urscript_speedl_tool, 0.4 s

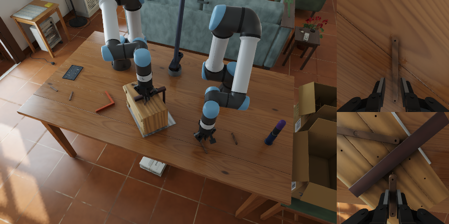R -116 931 808, 0 100 0, 97 0 -23, 10. L 206 1116 653, -1 100 0, -93 -1 -36, 26. Camera 1169, 0 80 60, 100 0 0

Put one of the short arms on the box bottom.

speedl(in_tool([-0.001, -0.001, 0.023, 0.00, 0.00, 0.00]), a=5) # right
rq_move(255) # right
speedl(in_tool([0.000, 0.000, 0.000, 0.00, 0.00, 0.00]), a=5) # left
rq_move(176) # left
